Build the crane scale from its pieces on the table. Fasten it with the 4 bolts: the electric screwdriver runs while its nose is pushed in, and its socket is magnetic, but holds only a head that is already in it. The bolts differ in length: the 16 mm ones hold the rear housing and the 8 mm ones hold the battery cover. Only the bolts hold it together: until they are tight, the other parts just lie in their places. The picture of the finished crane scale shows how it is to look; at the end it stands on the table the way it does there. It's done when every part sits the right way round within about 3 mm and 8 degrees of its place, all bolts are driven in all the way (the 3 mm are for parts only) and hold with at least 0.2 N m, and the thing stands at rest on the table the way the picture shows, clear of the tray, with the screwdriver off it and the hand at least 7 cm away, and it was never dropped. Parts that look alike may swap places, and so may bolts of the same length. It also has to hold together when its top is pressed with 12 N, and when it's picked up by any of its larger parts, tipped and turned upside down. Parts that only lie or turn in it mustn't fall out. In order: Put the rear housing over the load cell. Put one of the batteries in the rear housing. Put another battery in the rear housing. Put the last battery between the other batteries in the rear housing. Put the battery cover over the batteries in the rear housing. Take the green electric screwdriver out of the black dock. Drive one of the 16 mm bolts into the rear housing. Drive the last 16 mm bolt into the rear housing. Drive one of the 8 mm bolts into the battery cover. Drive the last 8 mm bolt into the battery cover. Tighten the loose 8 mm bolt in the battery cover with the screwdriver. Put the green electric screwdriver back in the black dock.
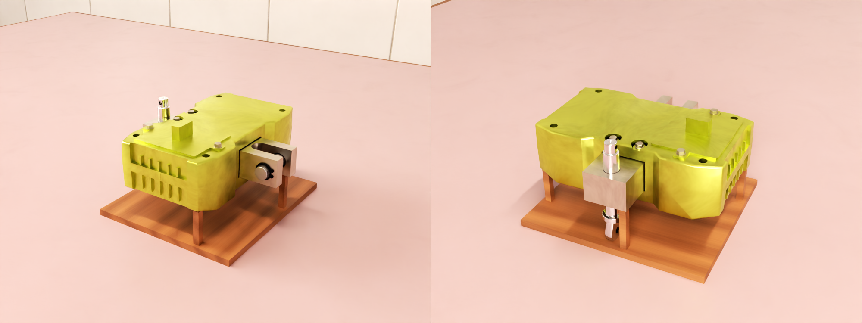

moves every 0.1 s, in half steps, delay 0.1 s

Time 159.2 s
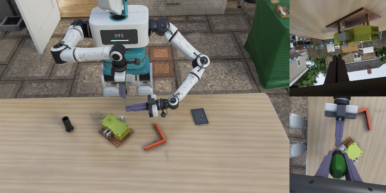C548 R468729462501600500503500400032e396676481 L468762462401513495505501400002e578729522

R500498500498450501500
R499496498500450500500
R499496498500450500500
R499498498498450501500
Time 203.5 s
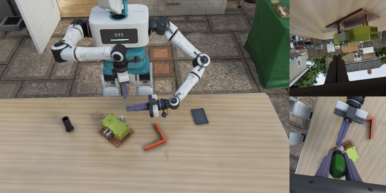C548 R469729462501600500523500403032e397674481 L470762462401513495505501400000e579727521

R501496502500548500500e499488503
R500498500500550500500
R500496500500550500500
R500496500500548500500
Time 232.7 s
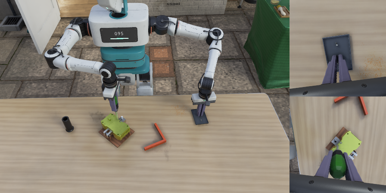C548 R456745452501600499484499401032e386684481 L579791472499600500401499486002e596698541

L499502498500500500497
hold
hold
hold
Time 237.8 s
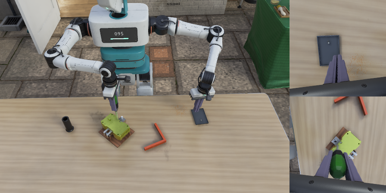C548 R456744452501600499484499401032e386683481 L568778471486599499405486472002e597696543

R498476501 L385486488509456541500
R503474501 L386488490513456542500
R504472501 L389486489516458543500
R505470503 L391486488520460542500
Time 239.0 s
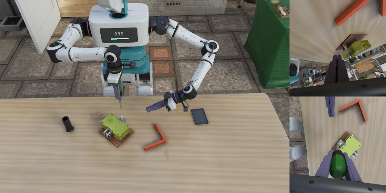C548 R463727459500600499484499401032e392674481 L495768465412548496492478403002e590711530

R516478518 L403478493532484534500
R513488515 L417484495522490524500
R510496512 L432488497512494513500e478522476
R506504506 L451492499506498505500
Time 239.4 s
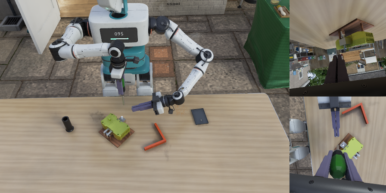C548 R466724463499600500484500401032e396672481 L475764463404528495505499400002e583722524

R503510503 L470494499
R502508499 L485496500
R499504498
hold
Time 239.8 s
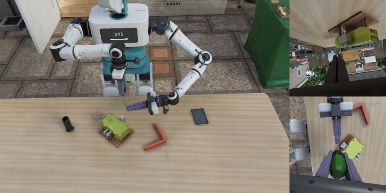C548 R467725463500600500484500401032e397673481 L470762463404527495505501400002e580723521

hold
hold
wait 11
R503502501
R509506503
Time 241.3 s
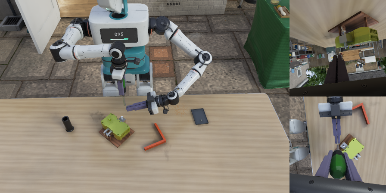C548 R467726463500600500484500401032e396673481 L470762463404528495505500400002e581723521

R511510503
R509510501
R504508499
R502506499
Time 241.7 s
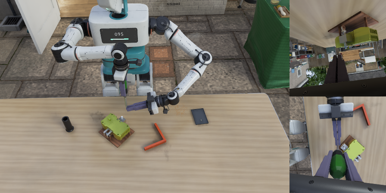C548 R469728463499600500484500401032e398674480 L470762463404528495505500400002e581723521

R500506500
R500504500
R499502498
L500498500
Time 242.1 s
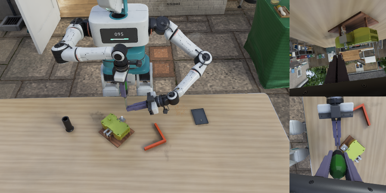C548 R469730463500600500484500401032e398675480 L470763463404528495505500400002e581723521

R502502499
hold
L500496500499500503500
hold
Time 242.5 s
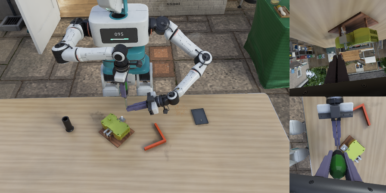C548 R469730463499600500484500401032e398675480 L470763463404528495505500400002e581723521

L500496500501500502500
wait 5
R498500501
R498500501500504500500
R498502501500522500500
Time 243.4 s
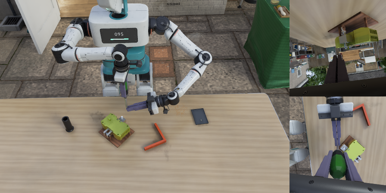C548 R469730463500600500484500401032e398675480 L470763463404528495505500400002e581723521

R498502501498540501500 L500498500
R501502502498548501500
R501502502500550500500
R500500500500550500500
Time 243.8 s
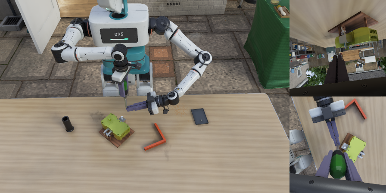C548 R469730463499600500460500408032e398675480 L470763463404527495505500400002e580723521

R500500500500550500500
R501500502498550501500e499488503
R501500502498550501500
R501500502500550500500
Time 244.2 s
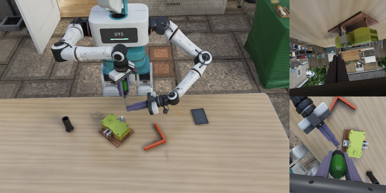C548 R469730463499600500428499430032e398673481 L470763463404527495505500400001e580723521

R500500500500550500500
R500500500500550500500
R503500501498550501500
R501498502498550501500
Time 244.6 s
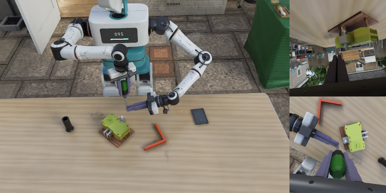C548 R469730463499600500407499463032e398672481 L470763463404527495505500400002e580723521

R500498500500550500500
R500500500500550500500
R500500500500550500500
R501500502498550501500
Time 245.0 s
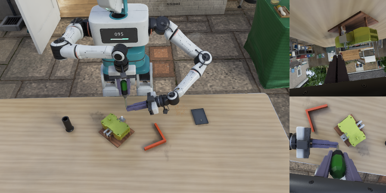C548 R470730463498600500400498501032e398670481 L470762463404527495505500400002e580723521

R501500502500546500500
R500500500500520500500
R500500500500492500500
R500500500500478500500
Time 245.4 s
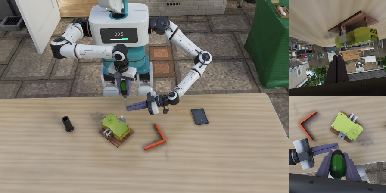C548 R470730463498600500404498529032e398669482 L470762463404527495505500400001e580723521

R498500501500478500500
R498500501500486500500
hold
hold
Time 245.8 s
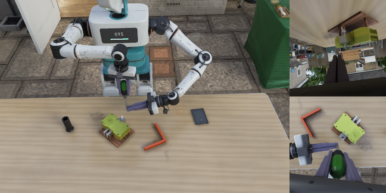C548 R470730464499600500401499516032e397670481 L470763463404527495505500400002e580723521

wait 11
L500500500500500500514
L500500500500500500508
hold
hold
L504500501
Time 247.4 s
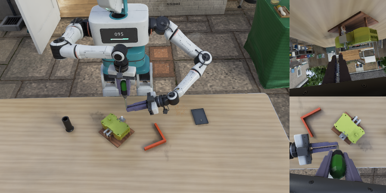C548 R469730464499600500401499515032e397670481 L470762463404527495505500400016e580723521

L513500502
R500496500 L528498502
R495494497 L549494501497502497500
R486494494 L569496499491504490504
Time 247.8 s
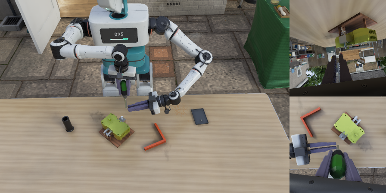C548 R469730464498600500401498515032e397670481 L473762463404527495505500400009e582722523

R469500489502500499500 L587506497480508477500
R453508484 L598516498473512467500
R435514479 L602524503471516461500
R431518480 L602530505468518460500
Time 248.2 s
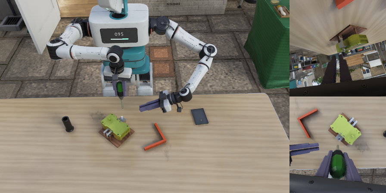C548 R463731461499600501401499515032e391671482 L491763463409541495499486401009e588714528

R445526486 L601530501470522459500
R466532492 L601528500472524458500
R484528497 L602526499474526458500e511466509
R496516499 L605524500477528459500
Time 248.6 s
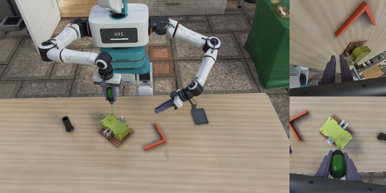C548 R451737458499600501401499515032e381675483 L514770463425566496476468408013e593706532

R500506500 L605522500478530459500
L605522500480532458500
L606520498483534459500
L609520499485536459500
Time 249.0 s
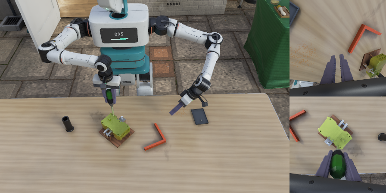C548 R451740458499600501401499516032e380676483 L537774463449586497446465424013e594701534

L610518496489536459500
L610516496491536459500
L606518498494538460500
L598524498497534463500
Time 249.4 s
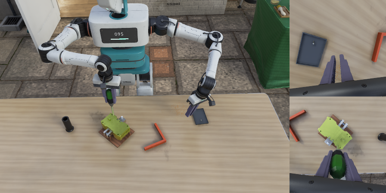C548 R451740458499600501401499516032e380676483 L562778462477597499419480446013e595700535

L573536498499526471500
L545542496500518481500
L518536498499508490500
L504524501
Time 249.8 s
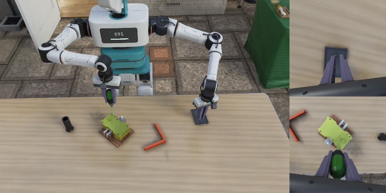C548 R451739458499600501401499516032e380676483 L578785462498600500407498464013e594701533

hold
hold
hold
hold
